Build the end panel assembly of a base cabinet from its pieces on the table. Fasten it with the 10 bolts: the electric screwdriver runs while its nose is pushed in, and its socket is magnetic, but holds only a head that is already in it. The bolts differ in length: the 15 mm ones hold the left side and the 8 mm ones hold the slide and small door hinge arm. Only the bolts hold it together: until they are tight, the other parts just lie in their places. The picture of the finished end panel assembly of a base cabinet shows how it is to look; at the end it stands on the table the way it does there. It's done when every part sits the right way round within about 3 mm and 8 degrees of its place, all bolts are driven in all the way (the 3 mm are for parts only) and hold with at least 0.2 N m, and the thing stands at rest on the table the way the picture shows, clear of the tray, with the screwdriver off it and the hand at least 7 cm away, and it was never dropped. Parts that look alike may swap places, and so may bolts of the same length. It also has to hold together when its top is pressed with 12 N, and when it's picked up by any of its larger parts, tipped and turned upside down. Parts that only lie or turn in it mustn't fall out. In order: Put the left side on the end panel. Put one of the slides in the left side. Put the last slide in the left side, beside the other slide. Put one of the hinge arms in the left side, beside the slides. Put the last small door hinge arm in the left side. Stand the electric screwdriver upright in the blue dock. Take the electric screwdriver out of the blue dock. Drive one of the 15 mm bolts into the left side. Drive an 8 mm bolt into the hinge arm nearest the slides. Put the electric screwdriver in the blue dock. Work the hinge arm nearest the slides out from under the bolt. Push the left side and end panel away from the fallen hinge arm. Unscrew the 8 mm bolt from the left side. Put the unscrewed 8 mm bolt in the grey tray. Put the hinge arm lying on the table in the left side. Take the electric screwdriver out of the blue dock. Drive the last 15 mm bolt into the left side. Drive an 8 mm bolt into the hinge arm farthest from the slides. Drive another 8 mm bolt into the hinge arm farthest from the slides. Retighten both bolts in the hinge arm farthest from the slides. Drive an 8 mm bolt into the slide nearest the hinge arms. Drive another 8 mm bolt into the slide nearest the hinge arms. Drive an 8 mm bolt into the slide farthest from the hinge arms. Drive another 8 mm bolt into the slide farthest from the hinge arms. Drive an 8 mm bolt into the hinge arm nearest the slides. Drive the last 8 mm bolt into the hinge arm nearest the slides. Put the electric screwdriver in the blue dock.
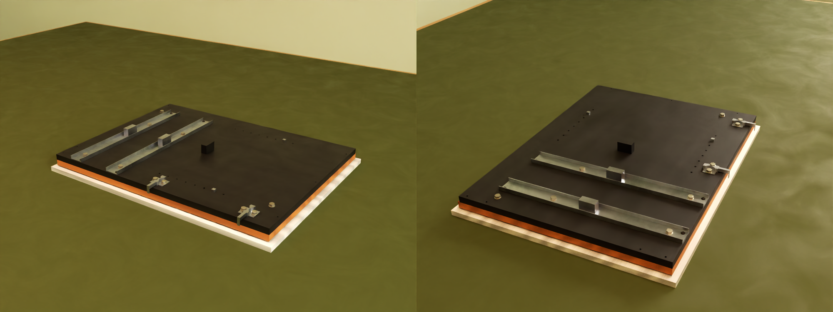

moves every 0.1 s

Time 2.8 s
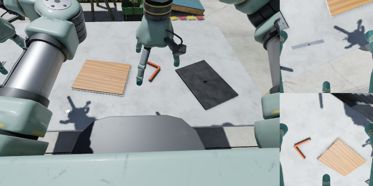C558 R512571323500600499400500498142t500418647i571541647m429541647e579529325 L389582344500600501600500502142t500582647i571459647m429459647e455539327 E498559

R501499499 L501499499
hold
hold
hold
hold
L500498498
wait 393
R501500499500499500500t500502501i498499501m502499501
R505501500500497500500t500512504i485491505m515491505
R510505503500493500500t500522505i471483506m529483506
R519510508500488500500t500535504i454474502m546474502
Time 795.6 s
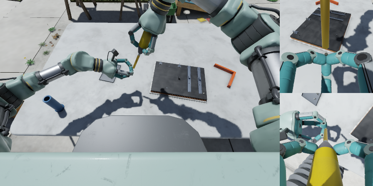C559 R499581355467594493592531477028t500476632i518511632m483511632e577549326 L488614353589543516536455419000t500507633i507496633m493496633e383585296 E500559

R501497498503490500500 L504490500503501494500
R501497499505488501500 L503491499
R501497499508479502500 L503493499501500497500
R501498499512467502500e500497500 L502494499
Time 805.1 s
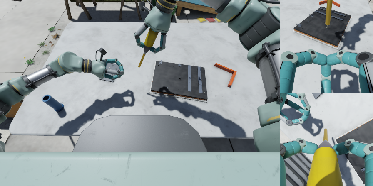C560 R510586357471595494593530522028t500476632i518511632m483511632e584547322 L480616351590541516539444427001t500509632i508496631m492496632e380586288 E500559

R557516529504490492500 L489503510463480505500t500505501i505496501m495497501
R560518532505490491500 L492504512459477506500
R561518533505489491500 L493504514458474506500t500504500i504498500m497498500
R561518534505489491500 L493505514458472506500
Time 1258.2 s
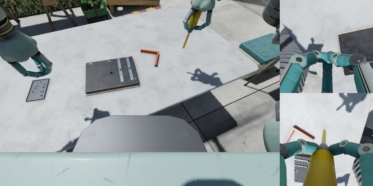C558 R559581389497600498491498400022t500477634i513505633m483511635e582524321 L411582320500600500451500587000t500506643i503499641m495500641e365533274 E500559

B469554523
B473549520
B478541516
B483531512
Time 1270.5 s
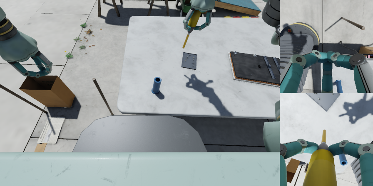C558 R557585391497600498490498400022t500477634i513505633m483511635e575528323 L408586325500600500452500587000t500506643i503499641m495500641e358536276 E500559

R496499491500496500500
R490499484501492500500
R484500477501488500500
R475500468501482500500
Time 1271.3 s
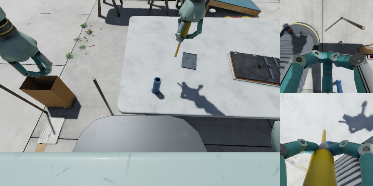C558 R541586374499600500528500404022t500477634i513505633m483511635e585524318 L408586325500600500452500587000t500506643i503499641m495500641e358536276 E500559

R453504443501465499500
R453504444501465499500
R455503448500467500500
R461502454501471500500
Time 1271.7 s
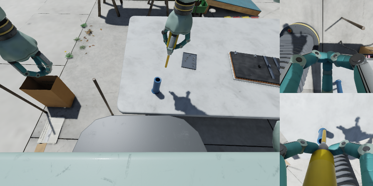C558 R527588358500600501560501420022t500477634i513505633m483511635e586522317 L408586325500600500452500587000t500506643i503499641m495500641e358536276 E500559

R468502462500476500500
R477501470500482500500
R484501478500487500500
R491500486
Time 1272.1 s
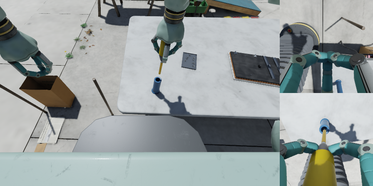C558 R520589350500600501574501432022t500477634i513505633m483511635e583521318 L408586325500600500452500587000t500506643i503499641m495500641e358536277 E500559

hold
R499498496
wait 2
R501498498
hold
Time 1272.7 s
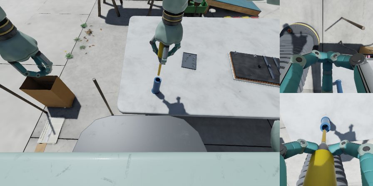C558 R519589348500600501576501435022t500477634i513505633m483511635e583521318 L408586325500600500452500587000t500506643i503499641m495500641e358536276 E500559

hold
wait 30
R501500499
R502502499
R503509500499500500500
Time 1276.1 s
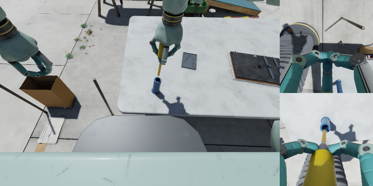C558 R519590348500600501576501435022t500477634i513505633m483511635e583522318 L408586325500600500452500587000t500506643i503499641m495500641e358536277 E500559

R504516501
R504526501499500501500
R503535500
R502541499
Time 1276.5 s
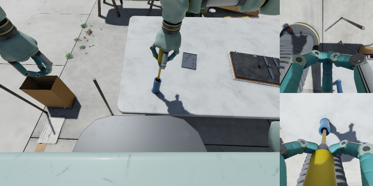C558 R520597349500600500576500434022t500477634i513505633m483511635e583526319 L408586325500600500452500587000t500506643i503499641m495500641e358536277 E500559

R501544498
R501544498
R502543499
R502537499
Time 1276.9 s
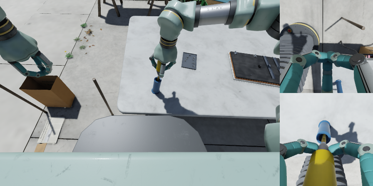C558 R520612348500600500576500435022t500477634i513505633m483511635e583535321 L408586325500600500452500587000t500506643i503499641m495500641e358536276 E500559

R501528499
R500517499
R500508499
hold
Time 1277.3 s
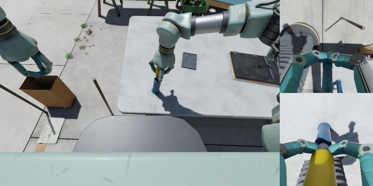C558 R520619348500600500576500435022t500477634i513505633m483511635e583540322 L408586325500600500452500587000t500506643i503499641m495500641e358536276 E500559

Rt499526476
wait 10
R501499499
R500500498
R500502498
R500503498m527474467
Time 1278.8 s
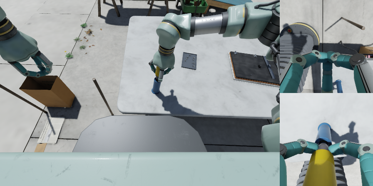C558 R520619348500600500576500435022t500477634i513505633m483511635e583541322 L408586325500600500452500587000t500506643i503499641m495500641e358536276 E500559

R501504498
R501504498
R501504498m526475468
R501504498
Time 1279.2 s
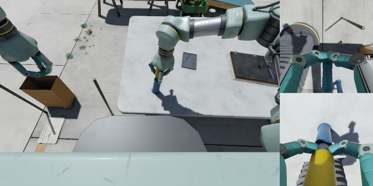C558 R519621348500600500576500435022t500477634i513505633m483511635e583542323 L408586325500600500452500587000t500506643i503499641m495500641e358536276 E500559

R501504498
R500504499m527474467
R500504499
R500503499
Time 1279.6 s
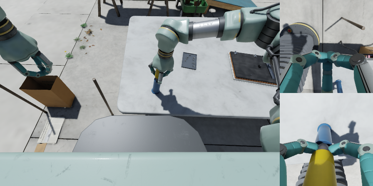C558 R519623348500600500576500435022t500477634i513505633m483511635e583543323 L408586325500600500452500587000t500506643i503499641m495500641e358536276 E500559

R501503499m526475468
R501503499
hold
hold
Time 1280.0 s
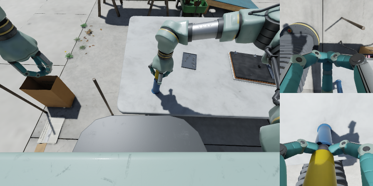C558 R519624348500600500576501435022t500477634i513505633m483511635e582544323 L408586325500600500452500587000t500506643i503499641m495500641e358536277 E500559

R501498499
hold
hold
hold
hold
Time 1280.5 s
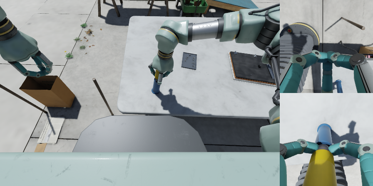C558 R519624348500600500576500435022t500477634i513505633m483511635e583544323 L408586325500600500452500587000t500506643i503499641m495500641e358536277 E500559

hold
Rm527474467
hold
Rm526474468
hold
R501499499t499525479i488491492m527477470
Rt500512492i494496497m514489490
Rt500500501i499500500m500500501
Rt500499501i501501500m499501500
Rt500498504i503502500m497501500
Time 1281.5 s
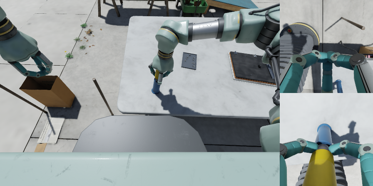C558 R519624348500600500576501435023t500476634i513505633m483512636e583544323 L408586325500600500452500587000t500506643i503499641m495500641e358536277 E500559

Rt500498505i504502500m496501499
Rt500492510i514508500m487506498
Rt500481509i521513508m478510506
Rt500482506i518512509m484508507
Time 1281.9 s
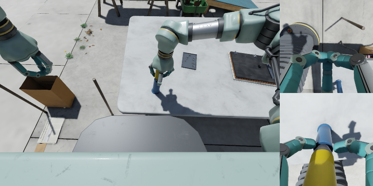C558 R519624348499600500576501435046t500467644i524512635m472517636e583544323 L408586325500600500452500587000t500506643i503499641m495500641e358536277 E500559

Rt500489502i511508507m492503506
Rt500498500m501499502
Rt500503498
Rt500504496m502499500
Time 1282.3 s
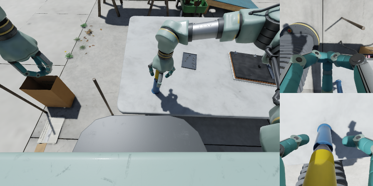C558 R519624348499600500576501435067t500457647i535520642m465520642e583544323 L408586325500600500452500587000t500506643i503499641m495500641e358536277 E500559

Rt500503495
Rt500499499i502502503m498501503
R501498499t500496503i503502505m497502504
R500497500t500498502i500501502m499501501
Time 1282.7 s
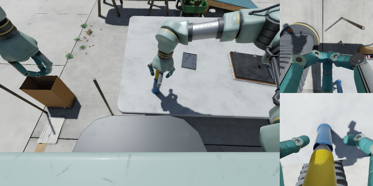C558 R519624348500600500576501435070t500457645i538522645m463522645e583544323 L408586325500600500452500587000t500506643i503499641m495500641e358536277 E500559

R500493500t500495503i504502502m496503502
R500488499t500499501i501500501m499501501
R501482499t500495502i504502502m496502502
R501476498
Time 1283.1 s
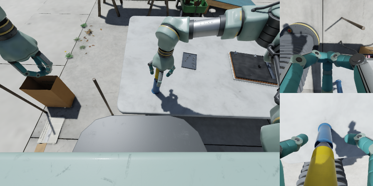C558 R519621348499600500576501435077t500454647i540523647m460523646e583542323 L408586325500600500452500587000t500506643i503499641m495500641e358536277 E500559

R502470499t500497500
R502464498i501501500
R501458499
R500453499
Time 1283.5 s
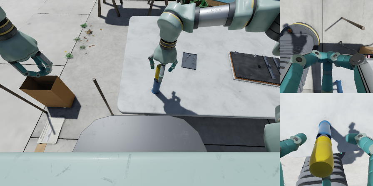C558 R519610348499600500576501435080t500452646i541524647m459524647e584536322 L408586325500600500452500587000t500506643i503499641m495500641e358536277 E500559

R500449499
R501447499
R501449499
R501453499
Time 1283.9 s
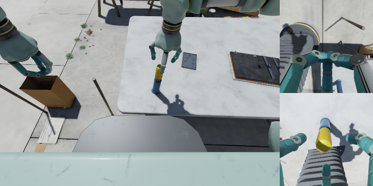C558 R519595348499600500576501434080t500452646i542524647m459524647e584527319 L408586325500600500452500587000t500506643i503499641m495500641e358536277 E500559

R501462499
R501472499
R501482499
hold
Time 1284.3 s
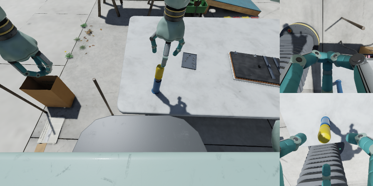C558 R519587349499600500576501435080t500452646i542524647m459524647e583521318 L408586325500600500452500587000t500506643i503499641m495500641e358536277 E500559

hold
hold
hold
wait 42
B500499500
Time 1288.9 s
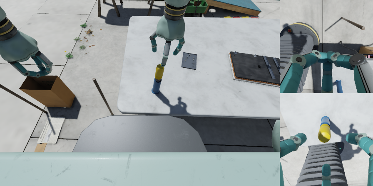C558 R519586348499600500576501435080t500452646i542524647m459524647e583520317 L408586325500600500452500587000t500506643i503499641m495500641e358536277 E500559

B501495500
B502489500
B502482500
B503475500
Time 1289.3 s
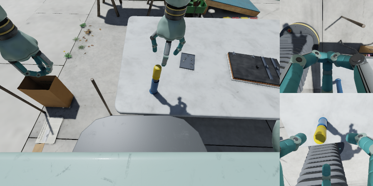C559 R527584349500600500576500435080t500452646i542524647m459524647e590518318 L416584326500600500451500587000t500506643i503499641m495500641e365534278 E500559

B504468500
B506462501
B506456501
B507451501
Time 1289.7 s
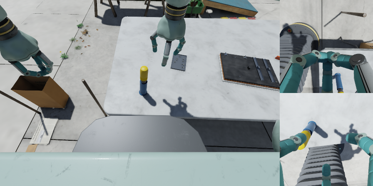C559 R527586348500600500576500435080t500452646i542524647m459524647e589520317 L416585323500600500451500587000t500506643i503499641m495500641e364536275 E500559

B508446500
B509441500
B509436501
B509433501
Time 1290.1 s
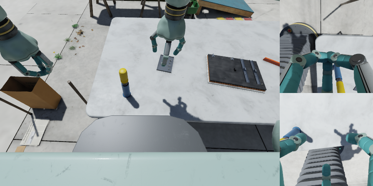C559 R524585350500600500577500436080t500452646i542524647m459524647e589519320 L413584324500600500450500587000t500506643i503499641m495500641e364535275 E500559

B509430501
B510427500
B511425501
B511424501
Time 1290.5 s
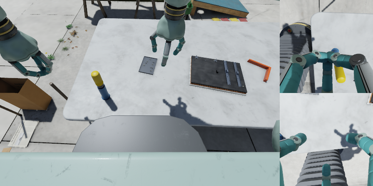C559 R525585346499600500576501435080t500452646i542524647m459524647e589519316 L414585322500600500451500587000t500506643i503499641m495500641e364536274 E500559

B511424501
B511423501
B510424501
B510425501
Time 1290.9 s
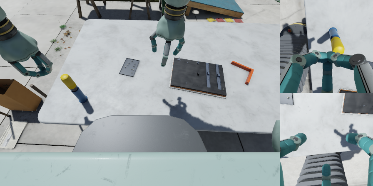C559 R529587348499600500577501436080t500452646i542524647m459524647e589520317 L418586323500600500450500587000t500506643i503499641m495500641e365537273 E500559

B510427500
B510430500
B509433501
B509437501
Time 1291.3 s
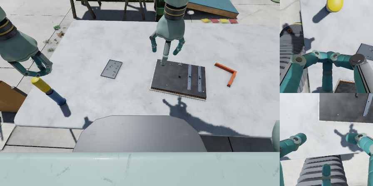C559 R528584347499600500576501435080t500452646i542524647m459524647e588517316 L417583323500600500451500587000t500506643i503499641m495500641e364534274 E500559

B509440501
B508445500
B507450501
B506456500
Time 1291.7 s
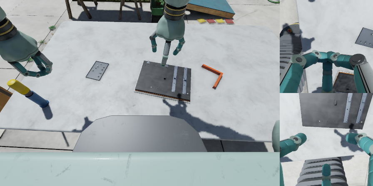C559 R529584351499600500576501434080t500452646i542524647m459524647e590518319 L418584328499600500452500588000t500506643i503499641m495500641e365534279 E500559

B505462500
B504469500
B504475501
B503481501
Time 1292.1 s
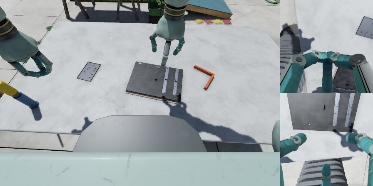C559 R529583347499600500576501435080t500452646i542524647m459524647e592517317 L418583323499600500451500587000t500506643i503499641m495500641e367533274 E500559

B502488500
hold
hold
hold
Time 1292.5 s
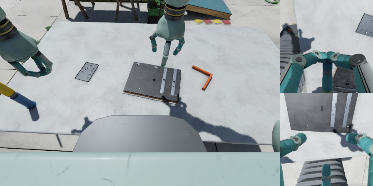C559 R525583343499600500576501435080t500452646i542524647m459524647e589516313 L414582319500600500451500587000t500506643i503499641m495500641e365533270 E500559

hold
hold
hold
hold
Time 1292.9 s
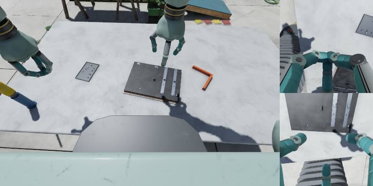C559 R526583343499600500576501435080t500452646i542524647m459524647e590517313 L415582319500600500451500587000t500506643i503499641m495500641e365533270 E500559

hold
hold
hold
hold
